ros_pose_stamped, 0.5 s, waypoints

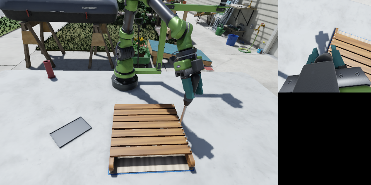R 422 251 237, 46 27 -85, 50 -86 0, 38. Camera 838 10 551, -80 8 -60, 7 100 5
pose: {position: {x: 0.4221, y: 0.2513, z: 0.2370}, orientation: {x: -0.928, y: -0.250, z: -0.268, w: 0.071}}
gripper: {position: 0.0380}

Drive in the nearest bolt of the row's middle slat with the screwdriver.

pose: {position: {x: 0.4520, y: 0.2521, z: 0.2325}, orientation: {x: -0.929, y: -0.246, z: -0.268, w: 0.070}}
gripper: {position: 0.0001}
